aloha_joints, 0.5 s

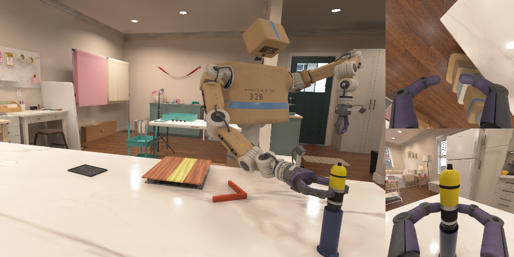R joints 45 21 -66 45 35 -5 150, 702 -316 155, 100 -1 0, -1 -100 0, 25, tips 0 -22 130, 0 20 129. L joints 124 41 -121 125 -69 15 -87, 329 280 201, 0 0 -100, 21 -98 0, 32, tips 0 25 130, 0 -24 130. Torso joints 499. Base. Camera 1005 -855 378, -88 44 -16, 44 90 4
[2.161, 0.713, -2.118, 2.181, -1.201, 0.259, -1.527, 0.26, 0.000, 0.025, 0.130, 0.000, -0.024, 0.130, 0.786, 0.369, -1.157, 0.778, 0.606, -0.091, 2.613, 0.20, 0.000, -0.022, 0.130, 0.000, 0.020, 0.129, 0.499, 0.000, 0.000, 0.000]

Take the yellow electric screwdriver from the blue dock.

[2.161, 0.714, -2.118, 2.182, -1.201, 0.259, -1.527, 0.26, 0.000, 0.025, 0.130, 0.000, -0.025, 0.130, 0.792, 0.399, -1.169, 0.839, 0.602, -0.132, 2.609, 0.08, 0.000, -0.009, 0.123, 0.000, -0.002, 0.119, 0.500, 0.000, 0.000, 0.000]
